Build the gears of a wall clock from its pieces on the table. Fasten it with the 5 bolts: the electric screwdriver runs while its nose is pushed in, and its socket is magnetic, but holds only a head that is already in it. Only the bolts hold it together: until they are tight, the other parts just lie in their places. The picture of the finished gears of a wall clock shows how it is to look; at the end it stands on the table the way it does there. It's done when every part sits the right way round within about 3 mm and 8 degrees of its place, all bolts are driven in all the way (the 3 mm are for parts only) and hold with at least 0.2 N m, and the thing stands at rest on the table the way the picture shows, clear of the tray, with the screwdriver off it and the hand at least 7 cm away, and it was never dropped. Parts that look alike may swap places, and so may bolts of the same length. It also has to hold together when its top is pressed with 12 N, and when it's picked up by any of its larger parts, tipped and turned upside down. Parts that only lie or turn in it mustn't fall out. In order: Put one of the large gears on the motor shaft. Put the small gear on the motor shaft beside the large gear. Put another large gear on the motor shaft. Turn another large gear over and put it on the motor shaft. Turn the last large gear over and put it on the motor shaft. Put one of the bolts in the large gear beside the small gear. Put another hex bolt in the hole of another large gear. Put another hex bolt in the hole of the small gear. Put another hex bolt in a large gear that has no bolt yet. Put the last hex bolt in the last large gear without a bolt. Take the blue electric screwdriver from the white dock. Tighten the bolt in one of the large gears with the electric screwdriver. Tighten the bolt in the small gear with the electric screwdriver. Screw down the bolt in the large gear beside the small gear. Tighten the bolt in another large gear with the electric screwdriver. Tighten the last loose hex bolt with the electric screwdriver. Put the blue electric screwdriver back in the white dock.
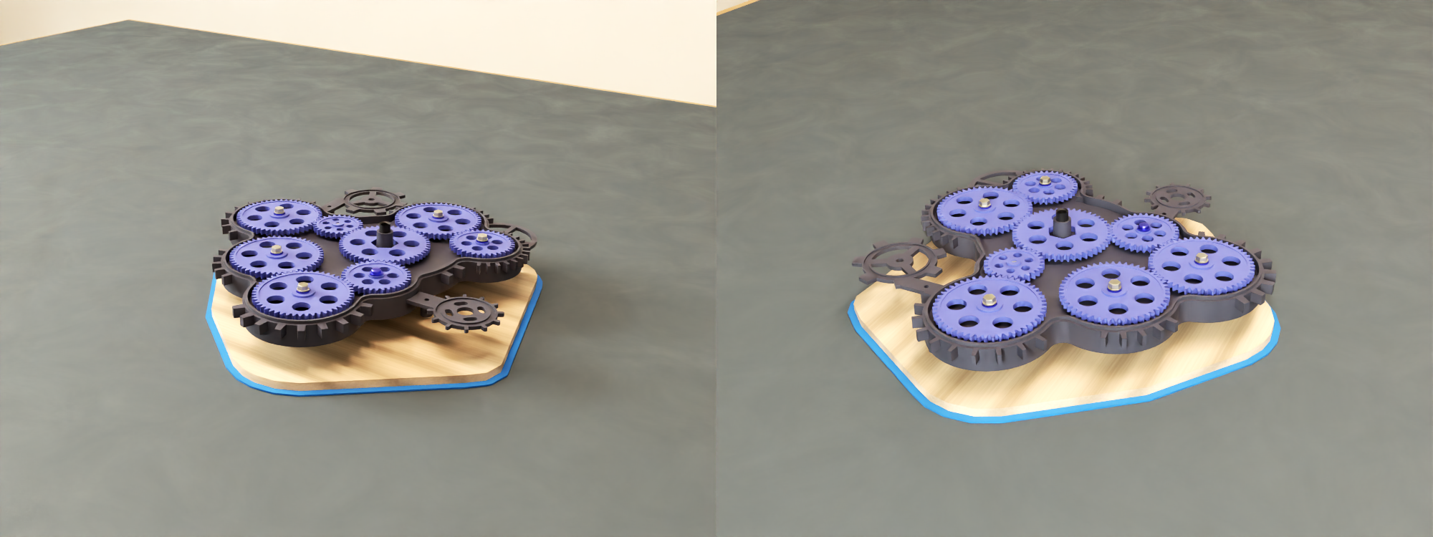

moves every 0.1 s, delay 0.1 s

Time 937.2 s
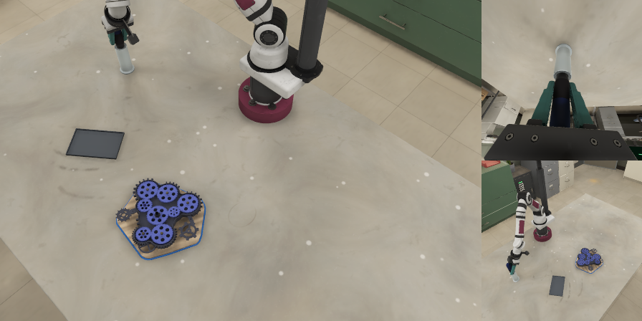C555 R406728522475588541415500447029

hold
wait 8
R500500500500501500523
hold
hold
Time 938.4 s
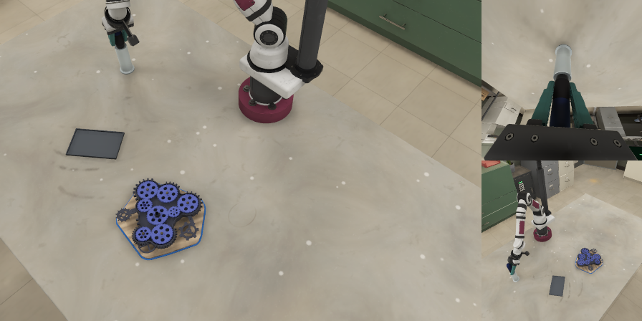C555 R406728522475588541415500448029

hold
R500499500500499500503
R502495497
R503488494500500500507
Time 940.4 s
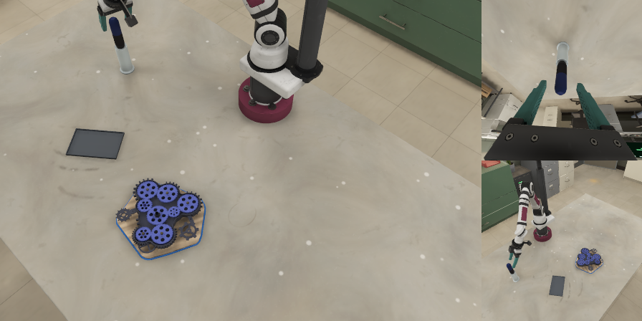C555 R410706515475588541415500447062

done
